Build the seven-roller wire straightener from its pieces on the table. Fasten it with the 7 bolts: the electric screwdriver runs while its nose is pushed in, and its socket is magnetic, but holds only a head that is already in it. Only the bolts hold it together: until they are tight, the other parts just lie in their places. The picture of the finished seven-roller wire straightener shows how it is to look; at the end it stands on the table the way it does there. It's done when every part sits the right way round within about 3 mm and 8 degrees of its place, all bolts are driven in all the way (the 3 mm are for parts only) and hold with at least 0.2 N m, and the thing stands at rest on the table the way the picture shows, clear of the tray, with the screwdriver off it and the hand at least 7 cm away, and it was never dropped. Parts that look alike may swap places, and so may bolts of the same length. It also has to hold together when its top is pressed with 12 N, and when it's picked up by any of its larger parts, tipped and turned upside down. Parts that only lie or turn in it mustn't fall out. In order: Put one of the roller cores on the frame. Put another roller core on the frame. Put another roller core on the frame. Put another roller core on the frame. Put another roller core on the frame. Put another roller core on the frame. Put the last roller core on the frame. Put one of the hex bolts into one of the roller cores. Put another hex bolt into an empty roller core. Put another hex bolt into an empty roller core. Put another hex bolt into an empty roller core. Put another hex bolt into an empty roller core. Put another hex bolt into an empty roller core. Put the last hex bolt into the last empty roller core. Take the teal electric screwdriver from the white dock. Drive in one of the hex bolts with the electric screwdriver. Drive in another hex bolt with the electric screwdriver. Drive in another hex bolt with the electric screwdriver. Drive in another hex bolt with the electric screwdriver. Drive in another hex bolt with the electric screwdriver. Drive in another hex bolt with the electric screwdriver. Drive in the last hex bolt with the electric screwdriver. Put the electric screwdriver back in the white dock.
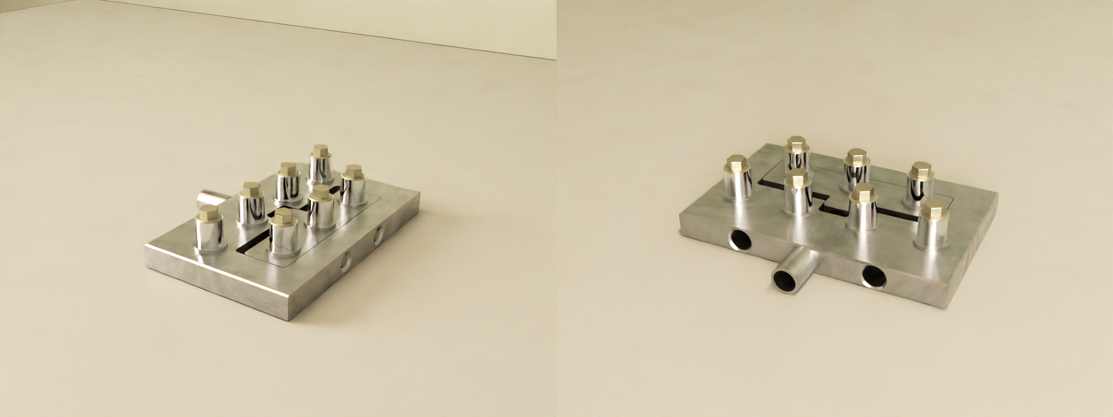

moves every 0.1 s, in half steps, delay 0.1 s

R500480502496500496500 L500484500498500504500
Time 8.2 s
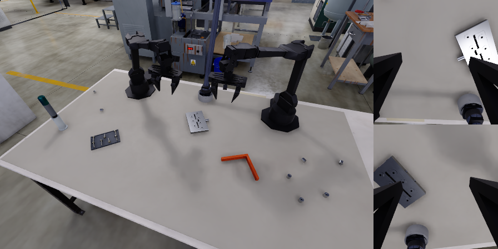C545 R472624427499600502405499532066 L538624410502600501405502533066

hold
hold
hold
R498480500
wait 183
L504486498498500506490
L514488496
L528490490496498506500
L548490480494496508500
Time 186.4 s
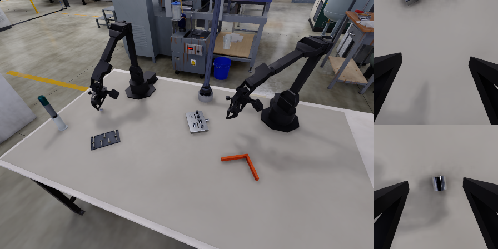C545 R359679465475597500498499600049 L551661426472595511531498595066

R490486490504500492500
R488486490508502486500
R490488492510502478500
R492488494512502470500
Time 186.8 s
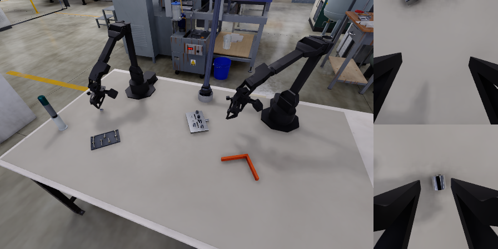C545 R359678464480598504497495600030 L551661426472595511531498595066

R492490494510502466500
R492490494510504462500
R492490494508504460500
R492488494504502458500
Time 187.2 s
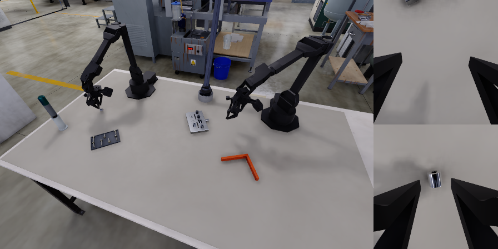C545 R359678465500599512496488599030 L551661426472595511531498595066

R492488494500502458500
R492488494498502456500
R492488494496502456500
R492488494492502456500
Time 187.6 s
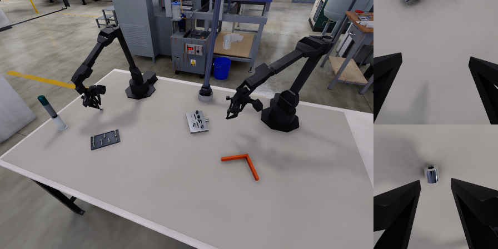C545 R359678465524596515492487599030 L551661426472595511531498595066

R492488494490502458500
R492488492488502458500
R490490492486502460500
R490492492486500464500
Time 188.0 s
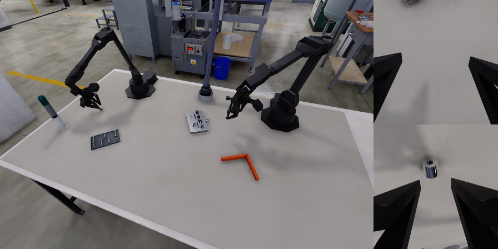C545 R359677465546588512490492599030 L551661426472595511531498595066

R490494494486502470500
R490496494488502476500
R490496494490502484500
R490496494
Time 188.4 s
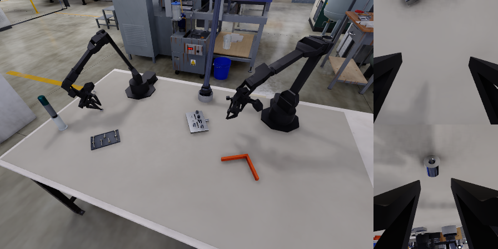C545 R359678465561579507489500599030 L551661426472595511531498595066

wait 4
R492492494496500502500
hold
hold
hold
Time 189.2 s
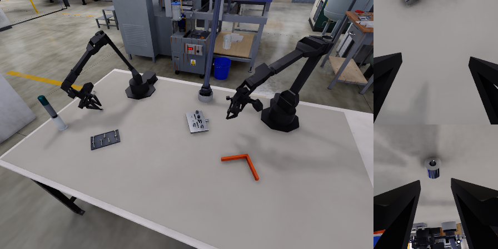C545 R359678465563577506489502599030 L551661426472595511531498595066

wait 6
R492496496
R492506498494502502500
R492518500492504502500
R492526500
R494526502494504502500
R496520500
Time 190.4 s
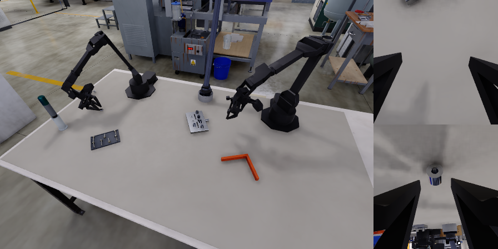C545 R358681464563578503490504599030 L551661426472595511531498595066

hold
hold
hold
R498496500498502500470
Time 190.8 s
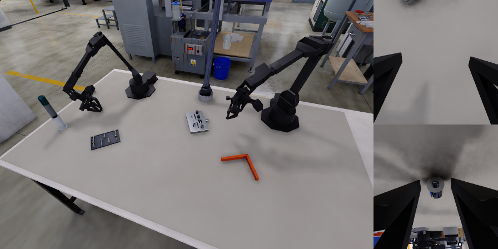C545 R358684464563578502491505599030 L551661426472595511531498595066

hold
hold
hold
hold
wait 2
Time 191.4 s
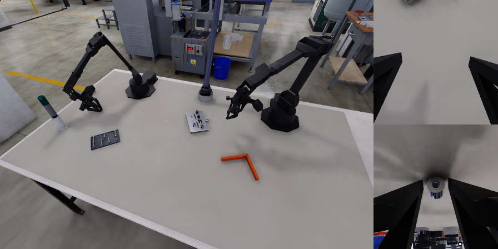C545 R358684464563578502491505599020 L551661426472595511531498595066

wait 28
R494494500
R492482496498500504500
R488472494496500506500
R490464492
R492456490496498508500
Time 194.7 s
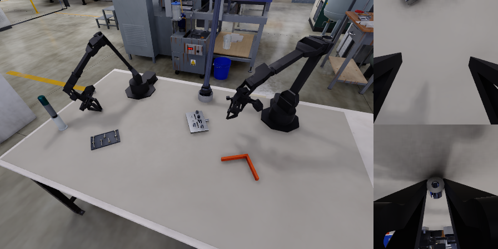C545 R358684465563577502491505599015 L551661426472595511531498595066

R502454490498494510500
R514454488502490512500
R524456480504484518500
R534458476504480524500
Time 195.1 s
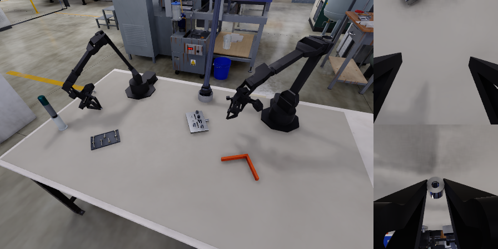C545 R359680464562579504489504599015 L551661426472595511531498595066

R542462474504474530500
R546466472504470536500
R550470470504466538500
R554472468502466540500
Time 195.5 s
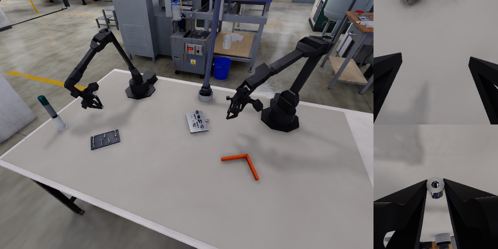C545 R365676461550585514478497597015 L551661426472595511531498595066

R554472468498466540500
R552470468496466540500
R550468468492466538500
R548468466490466538500
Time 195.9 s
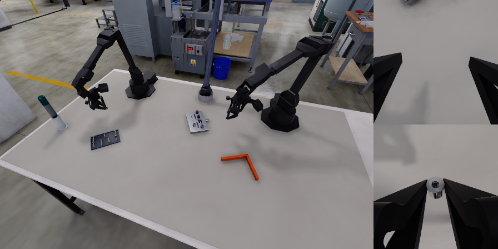C545 R373674457530593523462489592015 L551661426472595511531498595066

R550470466488466536500
R552472468486466536500
R556472470484464534500
R560474474484464532500
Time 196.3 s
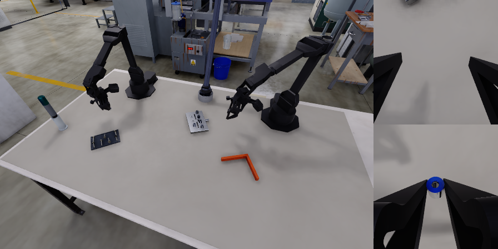C545 R381671452508597524448484584015 L551661426472595511531498595066

R562476478482462530500
R566478484482462528500
R570480488482460528500
R574480492480460526500
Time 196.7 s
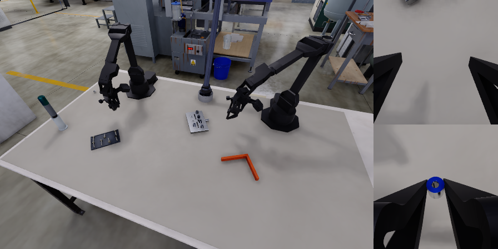C545 R391669449488598517436480574015 L551661426472595511531498595066

R578480494480458524500
R580478494478458522500
R580478494476458520500
R582478494474456518500
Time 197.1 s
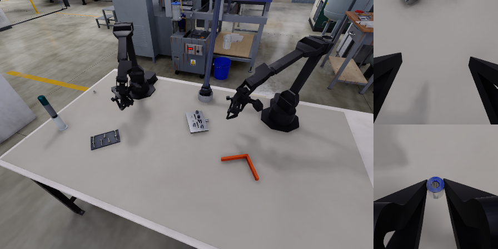C545 R402668448473596505424476561015 L551661426472595511531498595066

R582480494474456514500
R582480494472456512500
R580480494472458510500
R580480494470460508500
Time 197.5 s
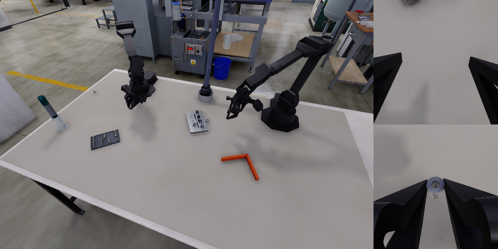C545 R415666448466593487414475545015 L551661426472595511531498595066

R582480498470460506500
R582480500470458504500
R582480504470458502500
R582480506470458500500
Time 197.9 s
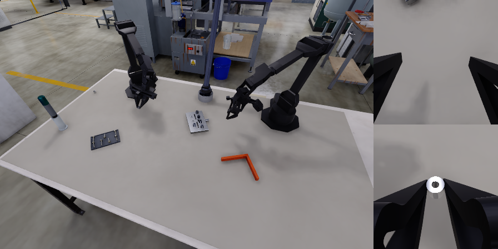C545 R429665448467587464407476527015 L551661426472595511531498595066

R584480510470458498500
R584480514472458496500
R584480516472458494500
R584480516474458492500
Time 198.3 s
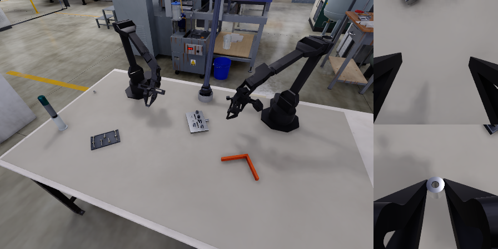C545 R440664450475582449403479512015 L551661426472595511531498595066

R586484514476460492500
R590486512478460490500
R600484506476462488500
R612486500478462486500
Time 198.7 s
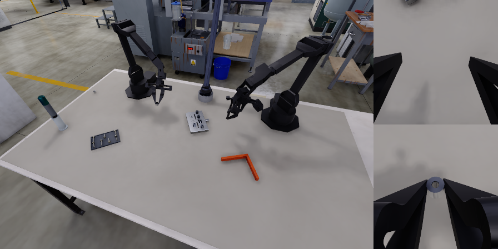C545 R453662452490576435402483494015 L551661426472595511531498595066

R626488494478462484500
R640488488480460480500
R652488484482462478500
R650492484484464478500
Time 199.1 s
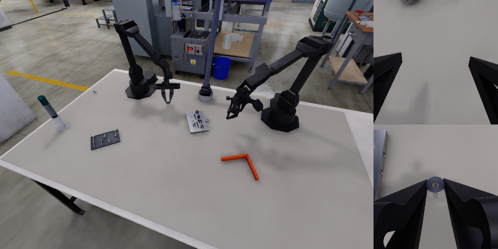C545 R469662452509569428403488477015 L551661426472595511531498595066

R638498488488468480500
R618506490490474482500
R590508492492480486500
R564510496494486490500
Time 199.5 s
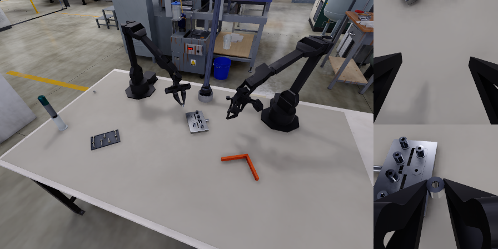C545 R489664450527563427407496462015 L551661426472595511531498595066

R536510500496490494500
R518508502498494498500
R510502502498496498500
R506498502
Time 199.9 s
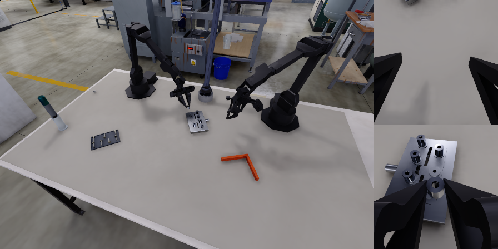C545 R495668450533561428409498458015 L551661426472595511531498595066

hold
hold
hold
hold
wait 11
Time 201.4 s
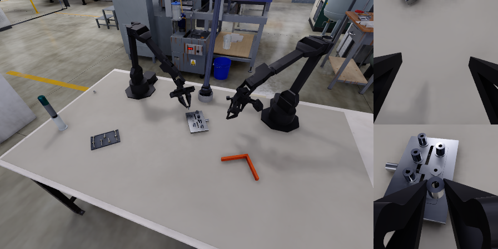C545 R495669450533561428410498457015 L551661426472595511531498595066

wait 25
R508490496
R512486486
R518484476496500496500
R524484462
R526490450496500496500
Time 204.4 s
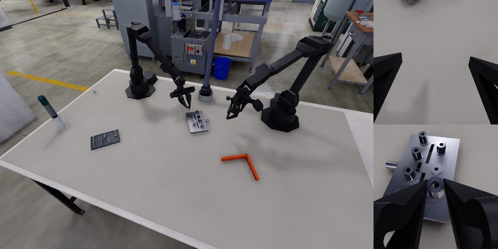C545 R496669450533561428410498456015 L551661426472595511531498595066

R530498442
R530506438
R530512440
R528514446498500496500
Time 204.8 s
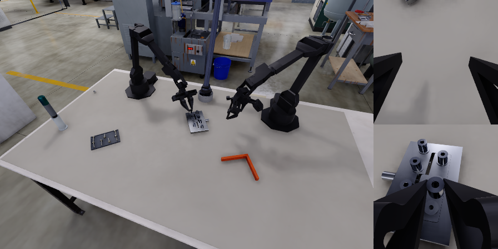C545 R499671443533561428410498456015 L551661426472595511531498595066

R522514458
R516510470498500496500
R508508480498500498500
R504502488
